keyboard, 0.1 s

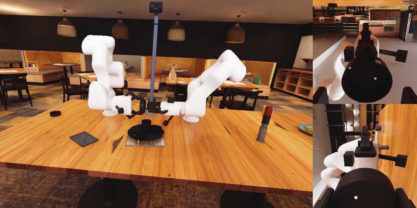R -74 273 810, 100 0 -8, 0 100 0, 72. L -13 274 808, -100 0 8, -8 0 -100, 87. Camera 488, 1 30 95, 100 -4 0

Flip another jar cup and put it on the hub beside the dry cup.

R> x9 L> a1
